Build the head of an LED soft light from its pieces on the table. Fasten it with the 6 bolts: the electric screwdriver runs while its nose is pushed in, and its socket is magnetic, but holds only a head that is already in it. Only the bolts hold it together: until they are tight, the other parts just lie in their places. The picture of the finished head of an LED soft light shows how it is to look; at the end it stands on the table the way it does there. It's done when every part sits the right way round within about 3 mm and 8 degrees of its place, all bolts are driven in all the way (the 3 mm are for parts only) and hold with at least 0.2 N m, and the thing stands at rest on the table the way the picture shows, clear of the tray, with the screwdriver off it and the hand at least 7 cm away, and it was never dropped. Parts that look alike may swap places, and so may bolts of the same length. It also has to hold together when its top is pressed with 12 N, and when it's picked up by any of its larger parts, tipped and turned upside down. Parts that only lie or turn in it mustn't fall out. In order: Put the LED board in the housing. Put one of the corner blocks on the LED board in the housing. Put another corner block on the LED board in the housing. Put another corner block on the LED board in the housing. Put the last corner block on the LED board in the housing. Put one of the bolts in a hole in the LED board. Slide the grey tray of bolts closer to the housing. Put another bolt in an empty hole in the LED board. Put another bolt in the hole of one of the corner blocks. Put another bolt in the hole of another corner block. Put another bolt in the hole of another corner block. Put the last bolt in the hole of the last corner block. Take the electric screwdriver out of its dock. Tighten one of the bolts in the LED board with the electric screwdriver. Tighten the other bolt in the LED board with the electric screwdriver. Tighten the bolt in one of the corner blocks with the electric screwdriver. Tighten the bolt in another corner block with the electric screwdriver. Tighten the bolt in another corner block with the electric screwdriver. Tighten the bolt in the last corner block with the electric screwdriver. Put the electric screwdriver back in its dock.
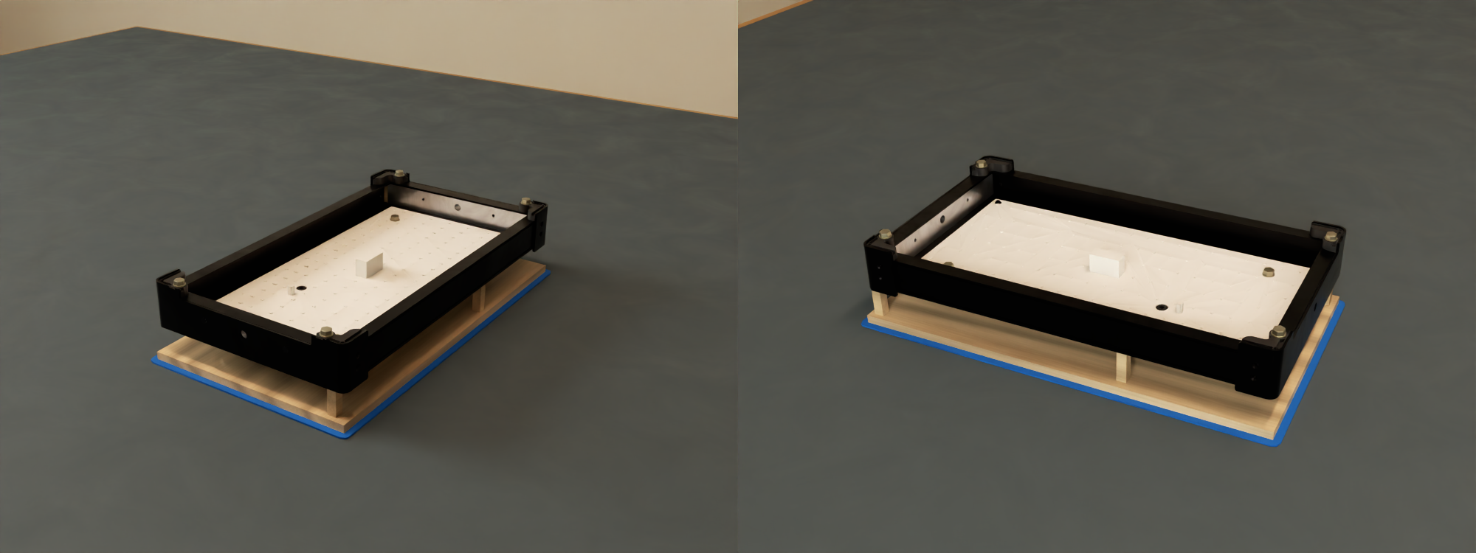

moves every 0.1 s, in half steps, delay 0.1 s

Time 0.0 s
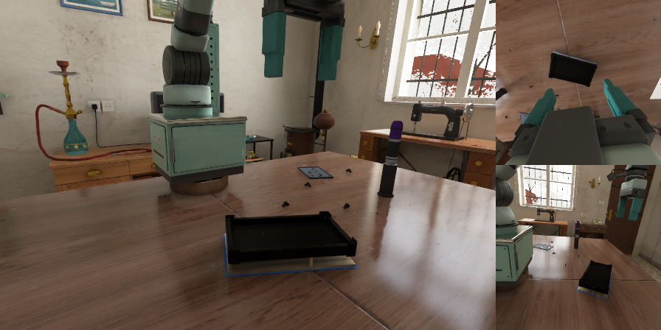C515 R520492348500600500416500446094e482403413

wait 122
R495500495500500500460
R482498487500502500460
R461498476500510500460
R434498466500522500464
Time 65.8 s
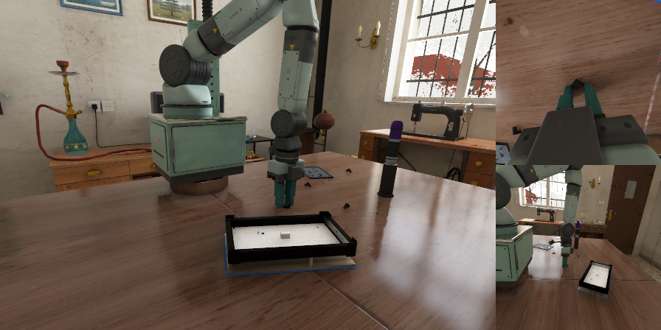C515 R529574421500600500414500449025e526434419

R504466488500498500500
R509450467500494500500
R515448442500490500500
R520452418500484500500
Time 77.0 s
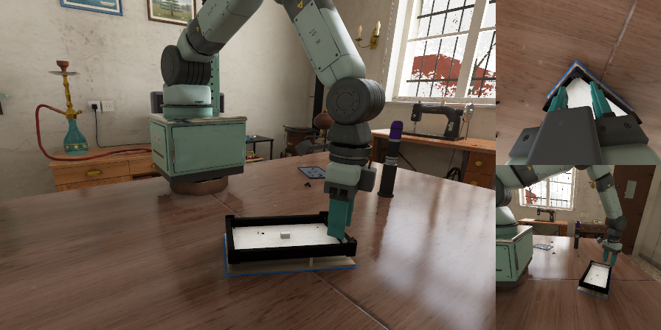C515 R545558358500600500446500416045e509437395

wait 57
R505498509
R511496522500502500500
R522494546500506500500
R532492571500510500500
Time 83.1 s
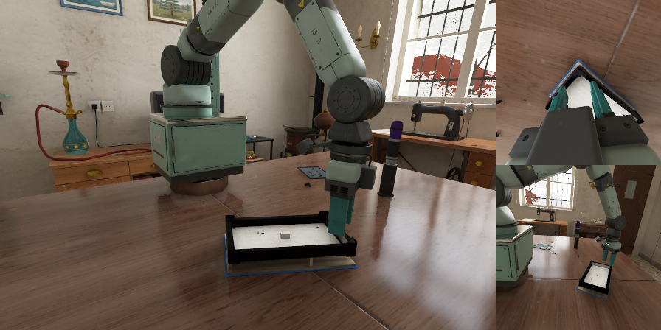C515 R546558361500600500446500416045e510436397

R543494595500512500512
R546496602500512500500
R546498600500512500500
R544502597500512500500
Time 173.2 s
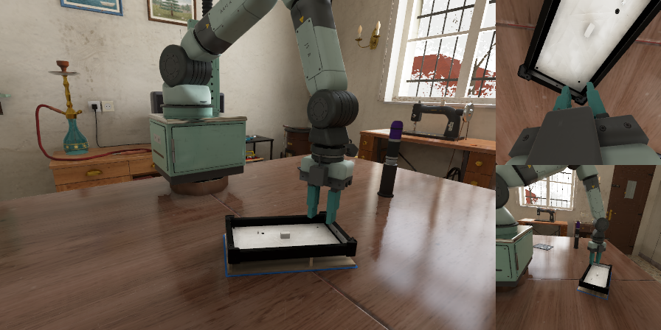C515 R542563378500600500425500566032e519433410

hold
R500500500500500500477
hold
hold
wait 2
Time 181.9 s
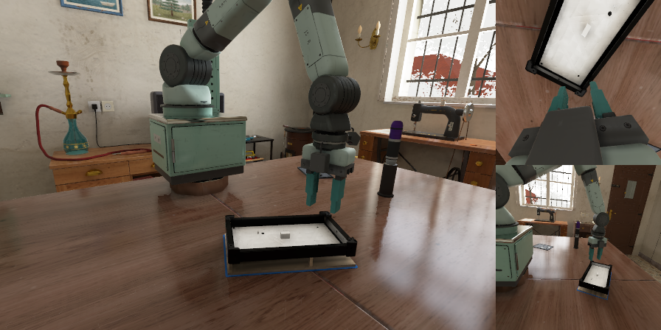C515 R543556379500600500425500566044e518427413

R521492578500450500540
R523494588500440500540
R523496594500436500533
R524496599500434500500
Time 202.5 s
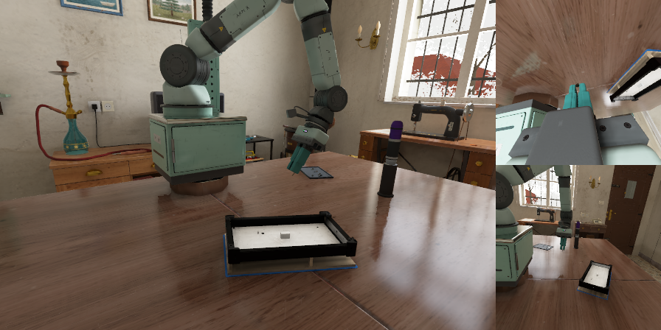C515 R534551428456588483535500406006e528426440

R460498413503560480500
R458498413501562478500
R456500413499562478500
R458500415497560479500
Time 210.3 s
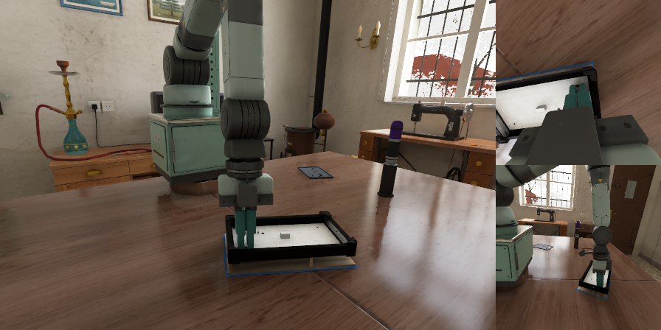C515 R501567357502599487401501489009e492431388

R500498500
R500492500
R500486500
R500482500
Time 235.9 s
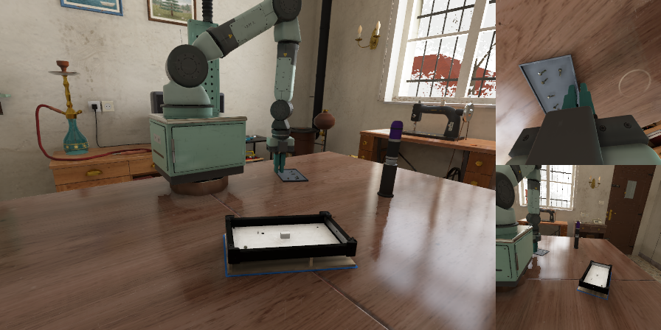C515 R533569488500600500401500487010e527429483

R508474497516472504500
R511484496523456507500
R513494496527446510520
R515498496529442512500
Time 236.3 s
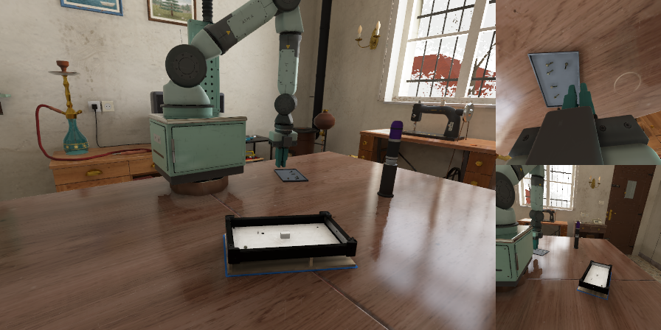C515 R534564487496599510405499469010e527425472

R515498496528442516500
R515498494525442520500
R515500494523442524500
R515500494521444525500
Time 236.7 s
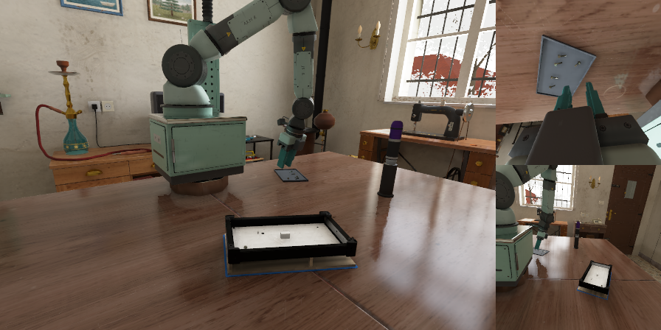C515 R538563486477594524427499432030e532430457

R517500494518444527500
R517500496516442529500
R517500496512442530500
R515500496508444531500
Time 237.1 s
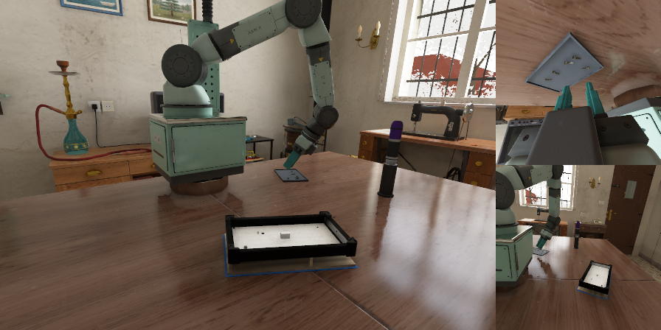C515 R541563485450584520462499408030e539441456

R515502496506444531500
R514502498501442533500
R514502498497442532500
R514502498495442532500
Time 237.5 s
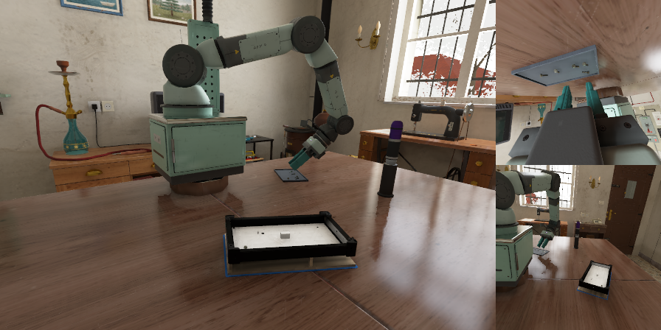C515 R545563484428570497503499400030e544456464

R513502496491442531500
R513502496487442530500
R510504497486448526500
R508510497489460519500
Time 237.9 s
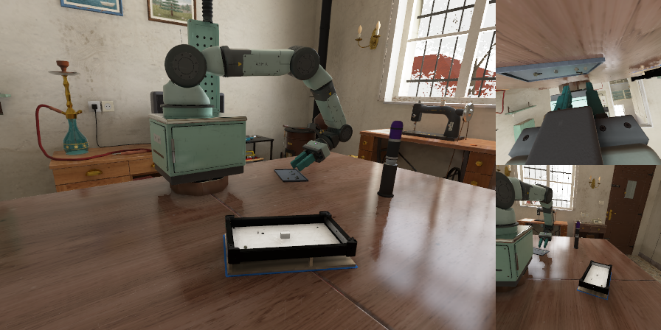C515 R548563484423551462544499410030e544474479

R506514499492474513500
R502516498
R500514500
R500508500
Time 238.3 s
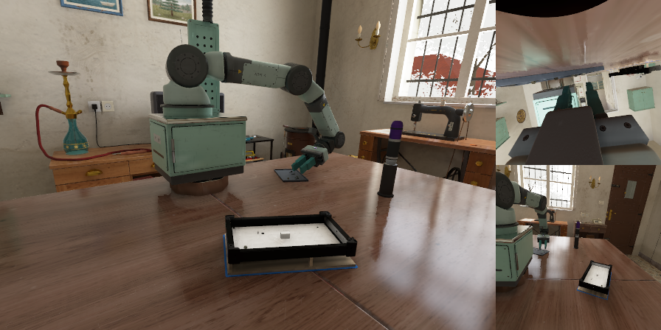C515 R549566483428540444561500421030e542485487

hold
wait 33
R500500500500500500482
R500504498
R500508498502500502500
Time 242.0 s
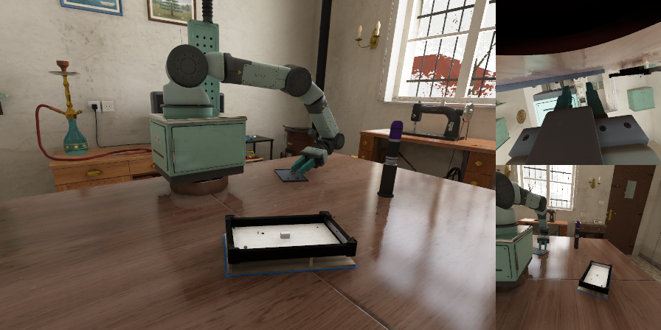C515 R549567483428541444561499421030e542485487

R500510498
R500510500
R500508500
R500506500
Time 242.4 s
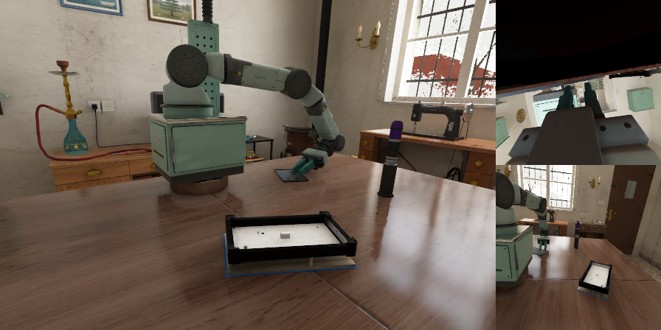C515 R549569483427540444561501421017e542488487

R500504500
R500504500
R500504500
R500504500
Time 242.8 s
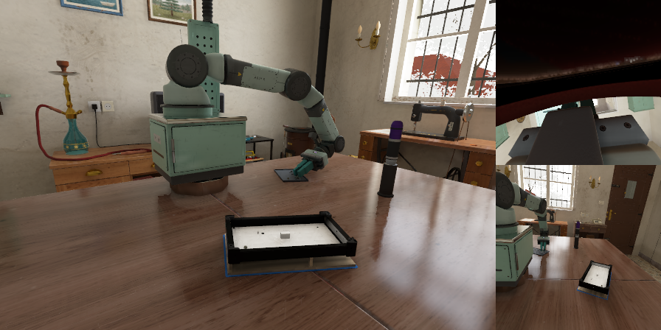C515 R549570483427540444561501421012e542489487

R500504500
hold
R500502500
R500502500
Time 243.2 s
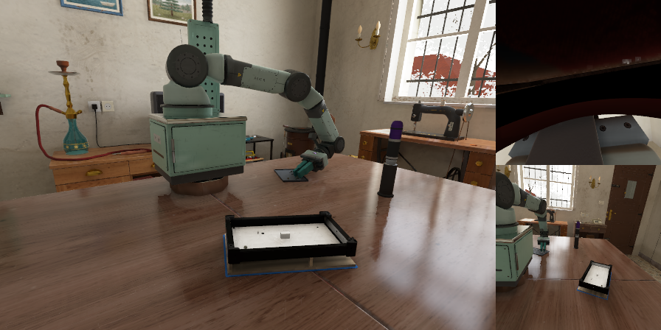C515 R549571483427540444561501421012e541490487

R500504500
R500500500
hold
hold
hold
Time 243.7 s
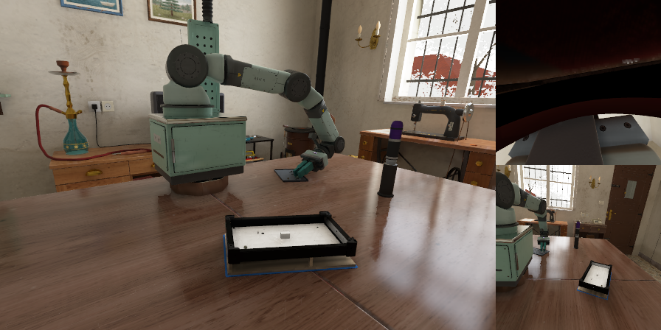C515 R549571483427540444561501421012e541490487

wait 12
R500500500500500500497
hold
R500500500500500500497
R500500500500500500497
hold
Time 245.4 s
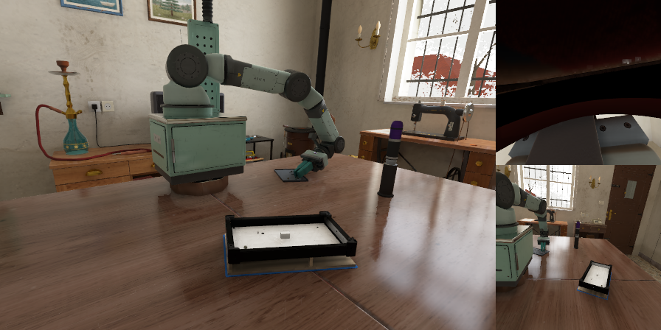C515 R549571483427540444561501421007e541490487

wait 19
R500494500
R500484500
R500472488503502496500
R496464471505504493500
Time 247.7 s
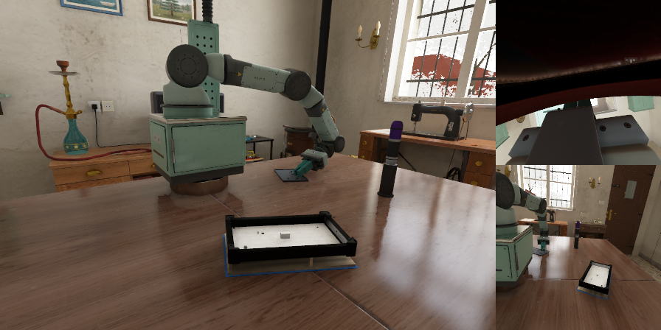C515 R549569483427540444561501421006e542488487

R495464449510508485500
R494470432515512478500
R492474416518514472500
R491478412518514472500
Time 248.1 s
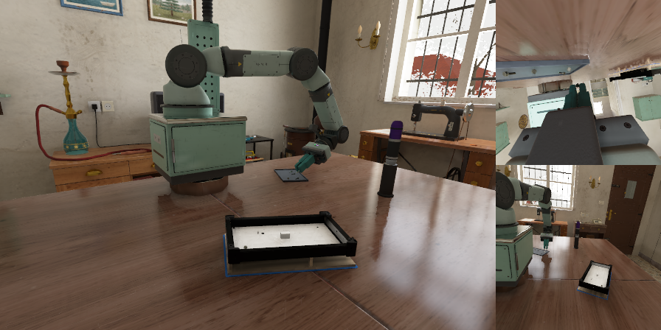C515 R548562473429551451557500418006e544469478

R489484409516514472500
R490486405517514470500
R489488399517514468500
R488488401515514470500
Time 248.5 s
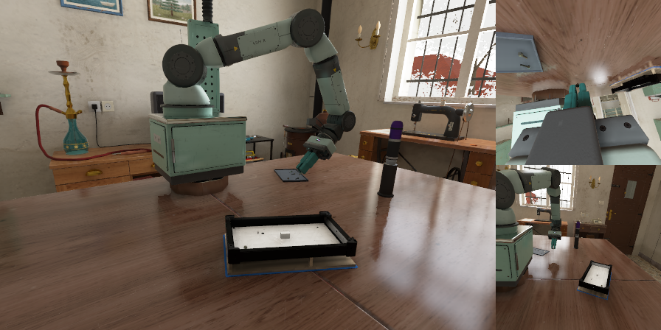C515 R546559454438571466548500412006e542448459

R489488399515516470500
R490490404513514470500
R491492398513514468500
R490494400513514468500
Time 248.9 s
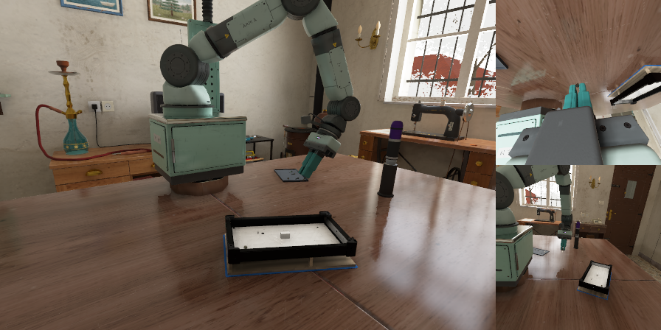C515 R544556433453586480539500408006e534434441

R488494401511514469500
R488496401509514469500
R489498399509514467500
R487498399509514467500
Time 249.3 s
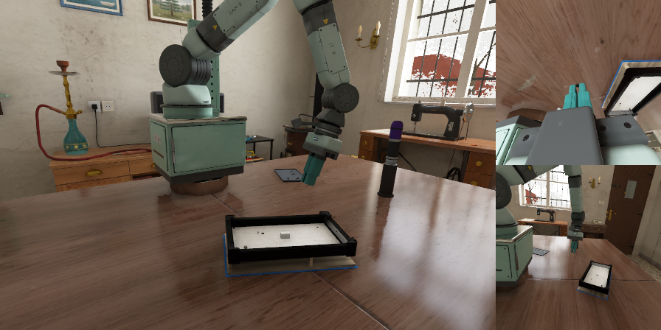C515 R542555412472596492529500404006e523426423

R490500405507514467500
R487502407505516466500
R488504413505514466500
R490504420505514466500
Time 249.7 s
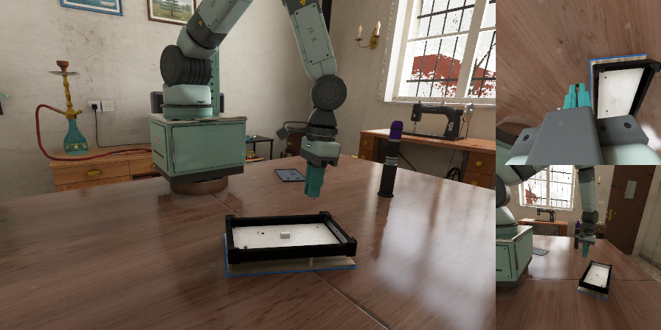C515 R540555391496600499519500402006e508424405

R492510432504510474500
R496518459502504486500
R499524478501502494500
R499526492
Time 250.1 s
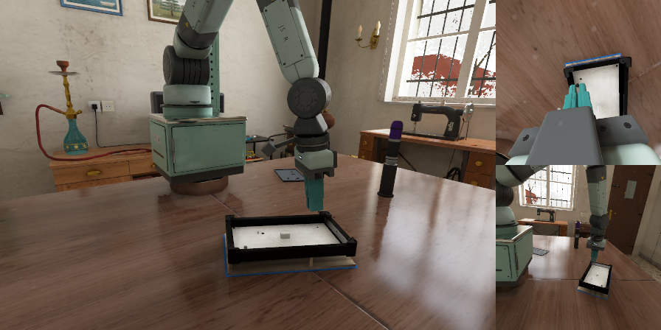C515 R538557378514599502512500401006e495427392

R500524498
R500520502
R500512502
hold
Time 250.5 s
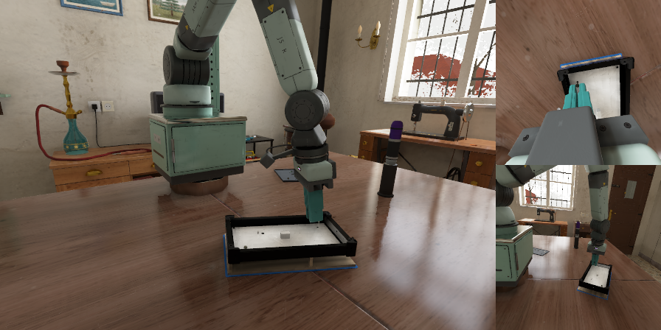C515 R538562377515599502512500401006e496431390

hold
hold
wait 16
R500504500498500502500
R500506498
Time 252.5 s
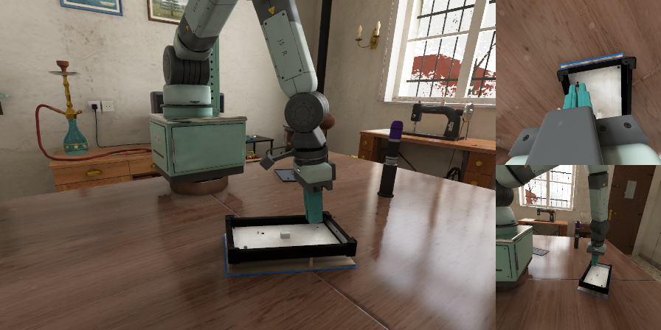C515 R538563377514599502511500401006e497432389

R500506500
R500502500
hold
hold
hold
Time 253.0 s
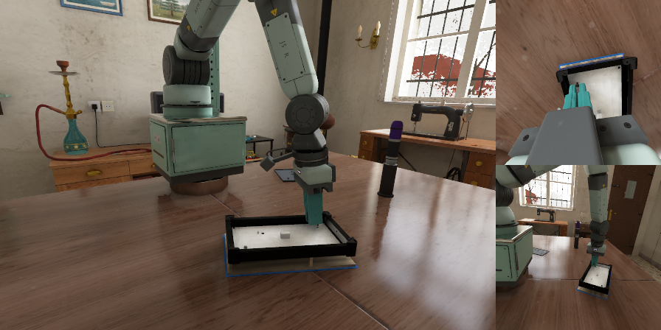C515 R538564377514599501512499401006e498432390

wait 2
R500502500
R500504500
hold
R500504500
R500504500
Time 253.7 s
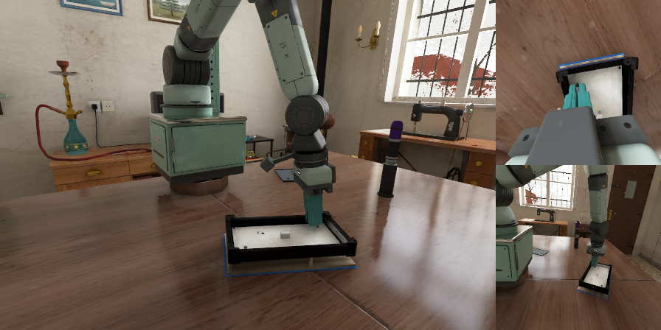C515 R538565377514599501512499401006e498433390

R500506500
hold
R500506500
R500506500
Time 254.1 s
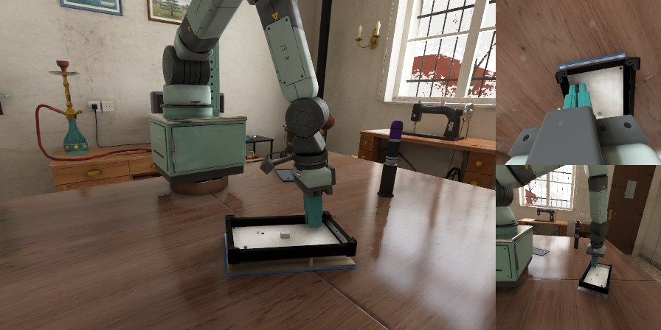C515 R538566377514599501512499401006e499433390

R500506500
hold
R500502500
R500502500
R500504500
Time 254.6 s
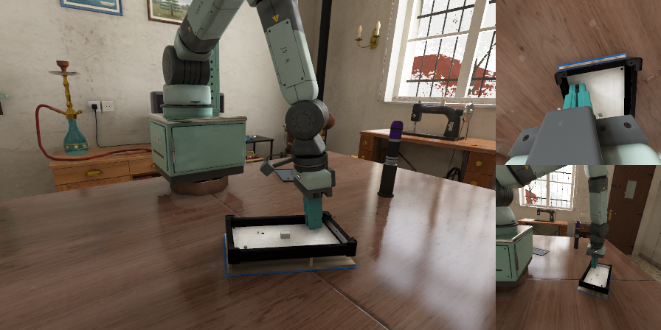C515 R538567377514599501512499401006e499434390

hold
R500504500
hold
hold
R500502498
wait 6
R500502500498500500506
hold
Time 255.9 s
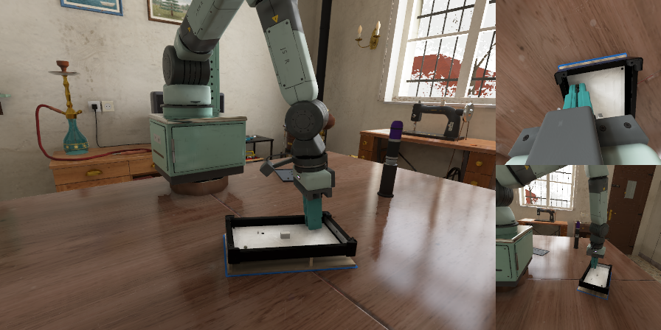C515 R538567377514599501512499401006e499434389

hold
hold
R500498498
R500494498
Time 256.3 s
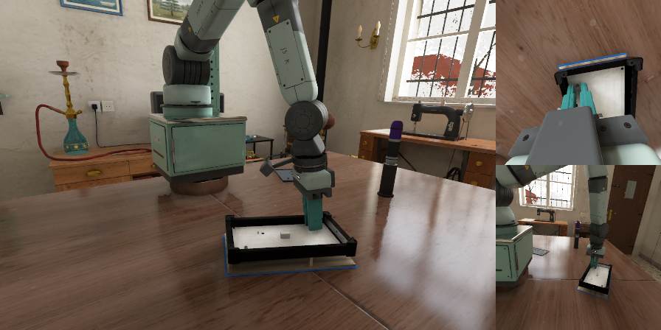C515 R538567377514599500512499401012e500434390

R502488500
R500482502
R500478500
R500478500
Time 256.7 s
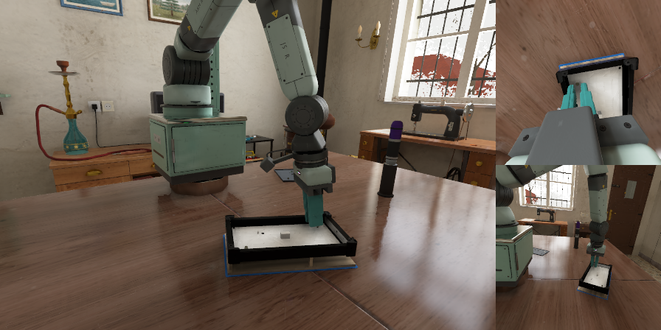C515 R538564377514599500512499401012e499433390

R500482500
hold
hold
hold
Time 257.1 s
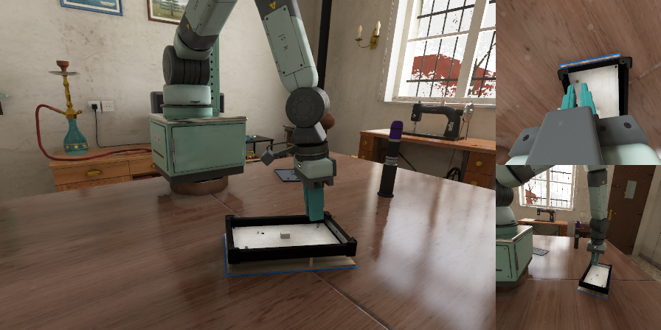C515 R538561377514599500512499401012e497430391

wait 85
R500492500
R500480500
R501472508502500502500
R501468518501500504500
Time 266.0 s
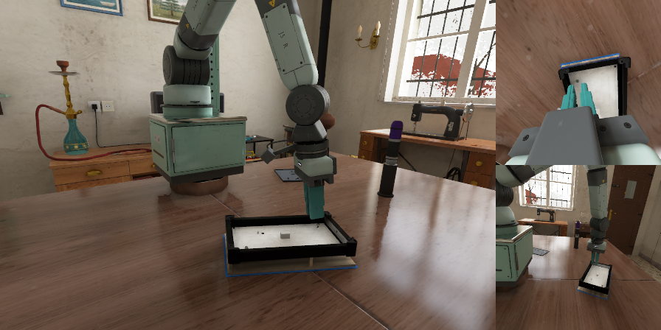C515 R538559377514599500512499401012e496429392

R506474541498496514500
R510484570496492526518
R513492593495490534500
R512496599494492538500
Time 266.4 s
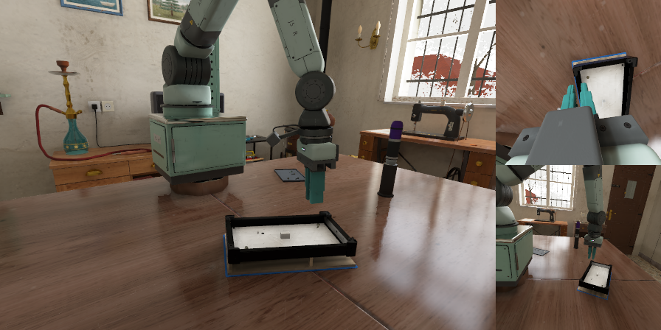C515 R539554385504600500515499401012e502423401

R511498601494492538500
R515500607493490535500
R513502605493490533500
R515504607493490535500
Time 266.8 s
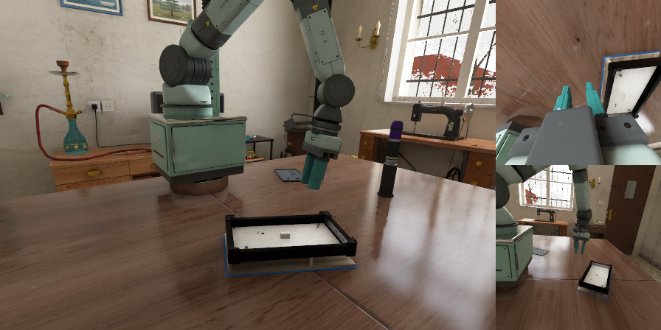C515 R542553407479598494521499402030e519424420

R513506607493490535500
R513506607491490533500
R511506605491490533500
R513506607491490533500
